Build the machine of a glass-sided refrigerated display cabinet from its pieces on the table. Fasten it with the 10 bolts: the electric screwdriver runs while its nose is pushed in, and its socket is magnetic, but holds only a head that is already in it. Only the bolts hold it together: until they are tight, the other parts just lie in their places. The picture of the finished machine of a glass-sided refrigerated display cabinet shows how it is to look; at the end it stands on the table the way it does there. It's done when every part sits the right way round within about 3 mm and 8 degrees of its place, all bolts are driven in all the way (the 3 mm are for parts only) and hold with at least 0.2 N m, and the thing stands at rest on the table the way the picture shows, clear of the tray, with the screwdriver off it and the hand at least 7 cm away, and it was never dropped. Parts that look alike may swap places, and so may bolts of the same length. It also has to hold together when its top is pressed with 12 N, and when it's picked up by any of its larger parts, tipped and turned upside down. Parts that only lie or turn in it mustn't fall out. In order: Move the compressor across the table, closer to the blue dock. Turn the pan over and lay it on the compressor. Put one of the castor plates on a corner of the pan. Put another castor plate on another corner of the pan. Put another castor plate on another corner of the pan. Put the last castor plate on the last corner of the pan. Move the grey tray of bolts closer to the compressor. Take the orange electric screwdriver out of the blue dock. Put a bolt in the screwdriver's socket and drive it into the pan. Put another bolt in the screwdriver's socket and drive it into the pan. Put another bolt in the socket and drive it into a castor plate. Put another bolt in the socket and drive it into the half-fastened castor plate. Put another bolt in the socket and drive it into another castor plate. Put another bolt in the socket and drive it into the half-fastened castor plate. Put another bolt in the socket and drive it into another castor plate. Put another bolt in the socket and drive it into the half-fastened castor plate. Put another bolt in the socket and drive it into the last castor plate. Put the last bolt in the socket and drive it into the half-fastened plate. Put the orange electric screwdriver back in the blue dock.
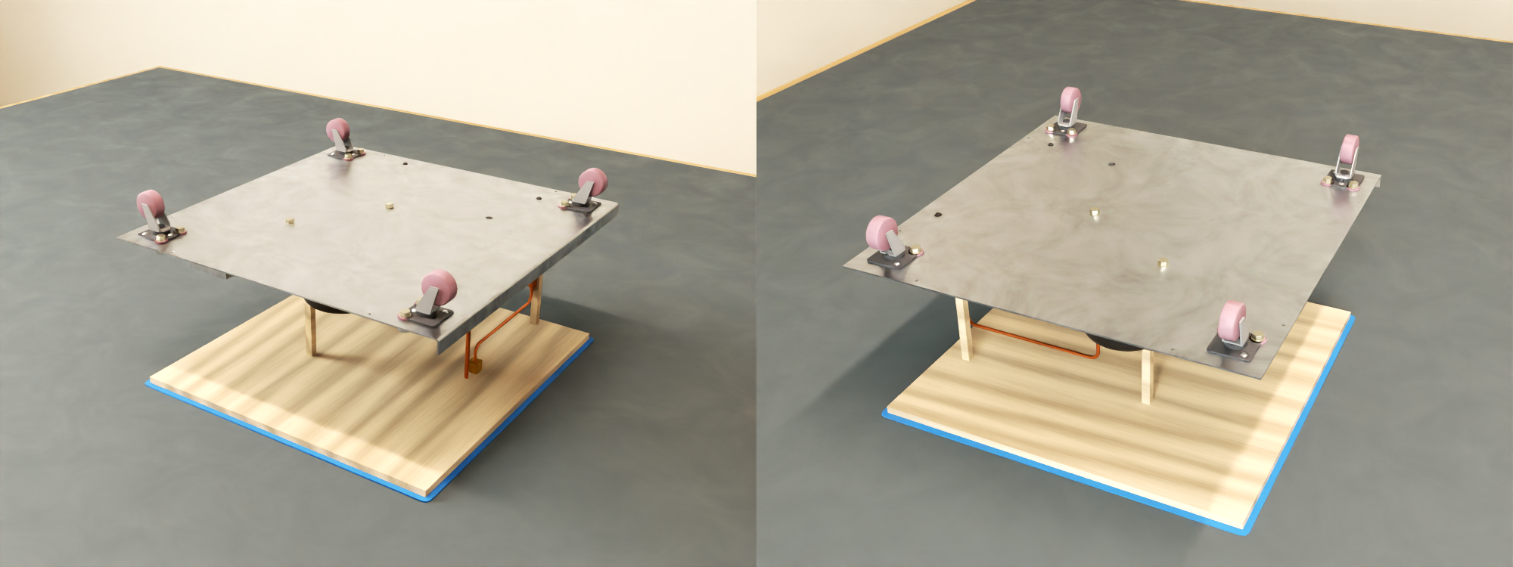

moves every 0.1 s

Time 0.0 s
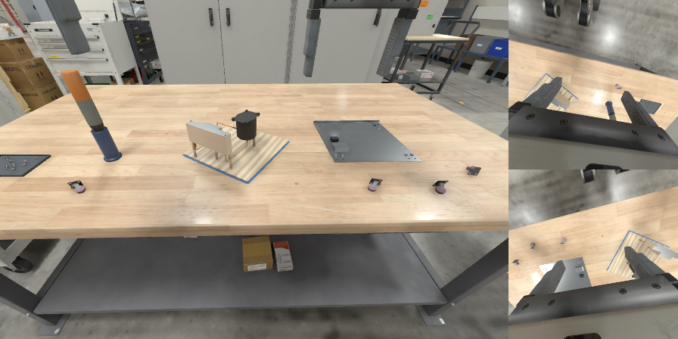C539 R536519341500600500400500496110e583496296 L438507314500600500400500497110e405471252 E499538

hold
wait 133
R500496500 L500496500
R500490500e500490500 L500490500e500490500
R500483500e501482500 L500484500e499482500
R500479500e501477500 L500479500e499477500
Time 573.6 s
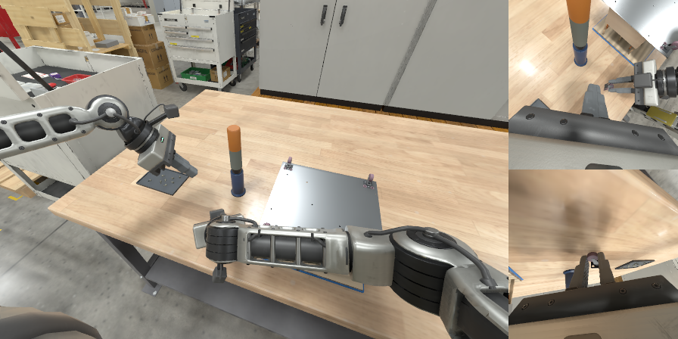C543 R473626330477574563405496471018e554572278 L461594345556582511519500402000e381543286 E519543

R499478492496502503500
R498476487494504505500
R497479482491507507500
R496482477488509508500e502499500
R495483475487509509500
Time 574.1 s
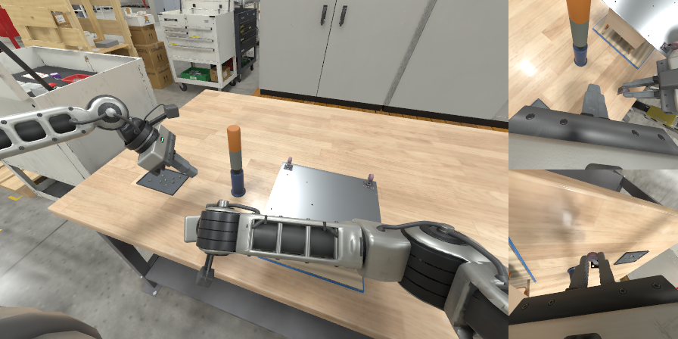C543 R471614320474581553403480484018e556570279 L461594345556582511519500402000e381543286 E519543

R496483476487509510500
R498483477487509510500
R499483478487509509500
R499483478487510509500
R501483480488510509500
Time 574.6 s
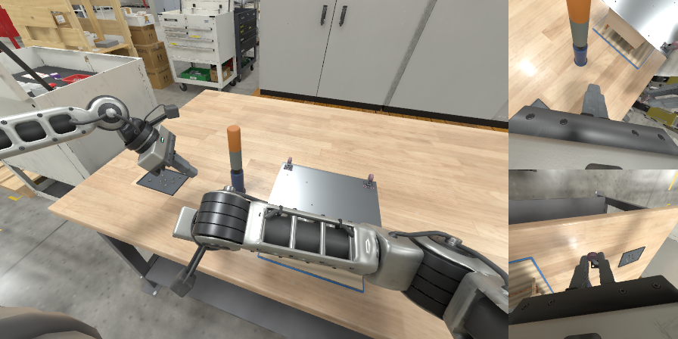C543 R470605308467586538408461508018e557574277 L461594345556582511519500402000e381543286 E519543

R504484482488509509500e507505496
R507485484488509509500
R508486486488510510500
R510486487488510510500
R514488489488510510500
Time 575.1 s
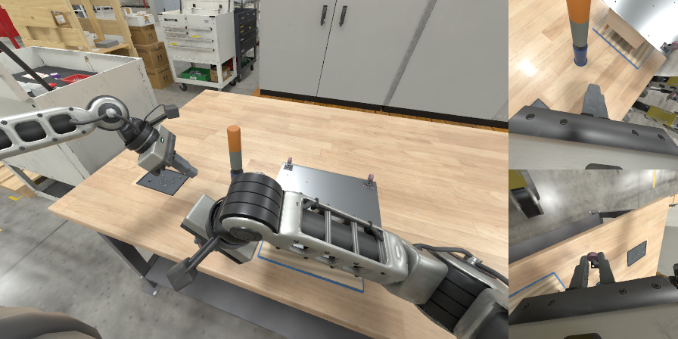C543 R475596299456586525421450534018e562578273 L461594345556582511519500402000e381543286 E519543

R517490491488510509500
R519491493488510510500
R522492495489510510500
R525493496489510510500
R527495497489510510500
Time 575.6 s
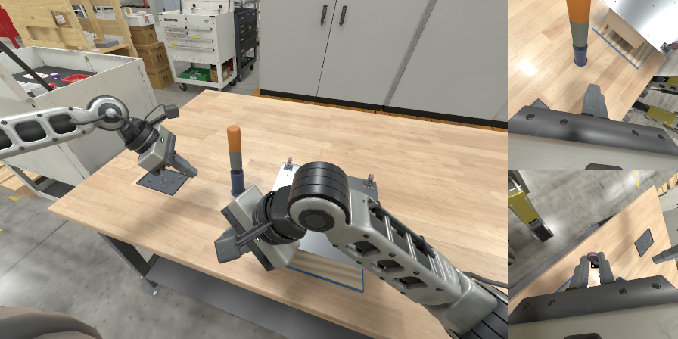C543 R487592296444581516440447560018e573584264 L461594345556582511519500402000e381543286 E519543

R529497498489510510500
R532498498490510510500
R535500499490511510500e530507470
R537501501490511511500
R539501501490511511500
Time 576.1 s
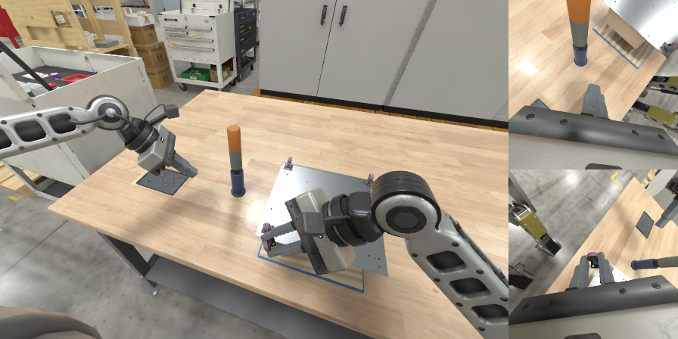C543 R504591296433572514463450578018e588589248 L461594345556582511519500402000e381543286 E519543

R541501500490511511500
R542502499491511510500
R543503499491512510500
R544502498491512511500
R545501496491512511500
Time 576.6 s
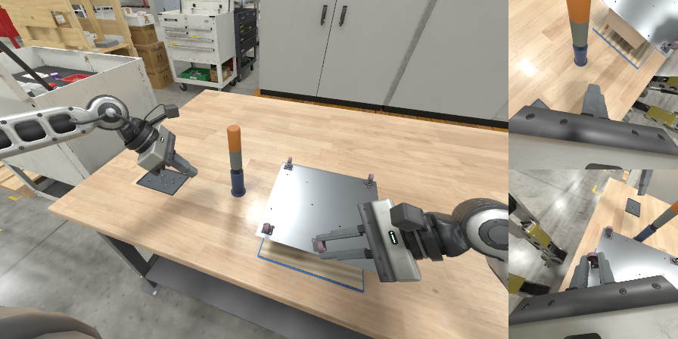C543 R530592295421559520494461592018e601588226 L461594345556582511519500402000e381543286 E519543

R546501493492511511500
R545500490492511511500
R543498487492511510500
R539497486492510509500
R532497486493509508500
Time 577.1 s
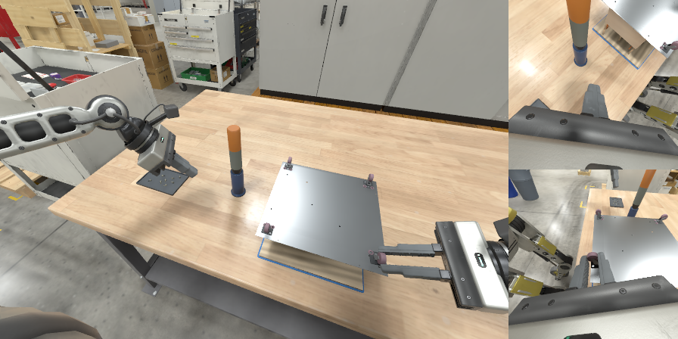C543 R552591289416547528518475595018e609580204 L461594345556582511519500402000e381543286 E519543

R525497488494507506500
R517497491496504504500
R510498494498502502500
R505500498499501501500
R501500500
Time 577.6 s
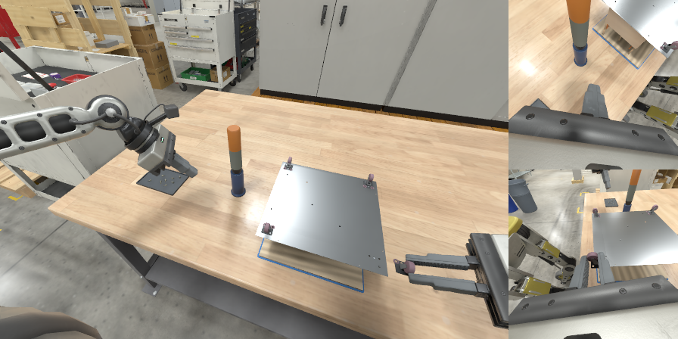C543 R560590285416543532527483595018e610576196 L461594345556582511519500402000e381543286 E519543

hold
hold
hold
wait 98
L505500498
L511500496
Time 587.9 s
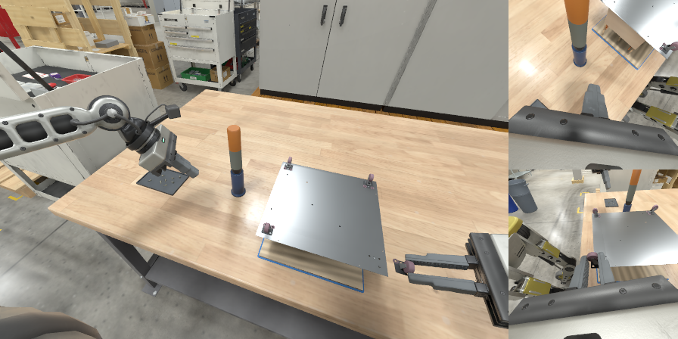C543 R560590285416543532527483595018e610576196 L462594345556582511519500402000e381543287 E519543

L520499493
L527499491
L534499488
L539499486
L543499485
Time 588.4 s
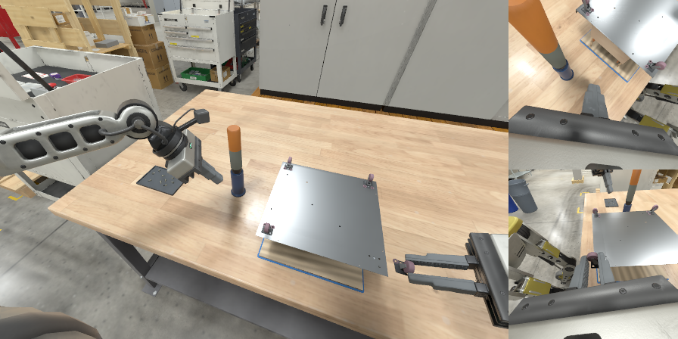C543 R560590285416543532527483595018e610576196 L480594338556582511519500402000e386549293 E519543

L544498485
L544498485
L543499485
L541499486
L538499487
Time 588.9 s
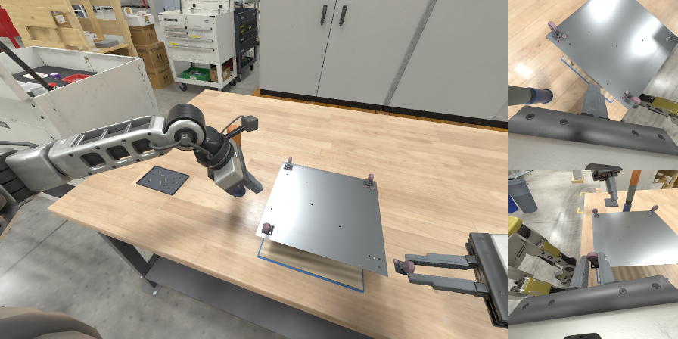C543 R560590285416543532527483595018e610576196 L503593330556582511519500402000e401558305 E519543

L531501489
L523504491
L515507495
L509510497e507503503
L504511498
